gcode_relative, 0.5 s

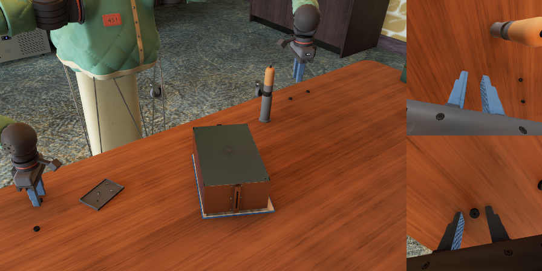R 540 -486 19, -1 0 -100, 86 -50 -1, 36. L 660 424 211, 0 0 -100, -89 46 0, 22. Camera 1476 -539 791, -68 46 -57, 56 83 0

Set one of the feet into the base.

T1 G91 G1 X-0.4 Y-0.3 Z-3.9 A0.1 B0.3 C0.0 S28.4
